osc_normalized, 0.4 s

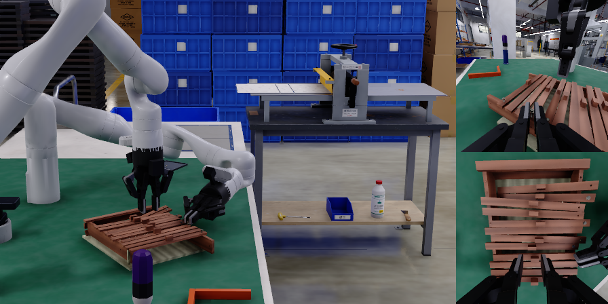R 420 -71 123, -1 0 -100, 83 56 0, 28. L 527 -19 67, -46 -87 -17, -89 46 8, 6. Camera 585 -1731 669, 2 97 -24, 100 -2 0

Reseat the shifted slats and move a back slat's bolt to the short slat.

[0.000, 0.000, 0.000, 0.000, 0.000, 0.000, 0.34, 0.000, -0.006, -0.012, 0.000, 0.000, 0.000, 1.00]
